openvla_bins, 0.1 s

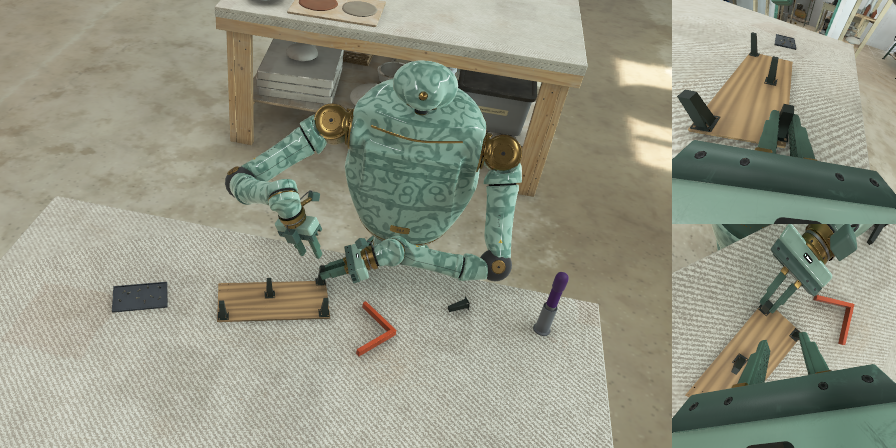R -70 75 1864, 30 71 64, 84 11 -52, 42. L -33 138 1981, -95 30 12, -11 -64 76, 15. Base. Camera 1441, 7 -76 -65

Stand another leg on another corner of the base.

128 128 128 128 128 128 97 128 130 129 126 128 128 0 128 128 128
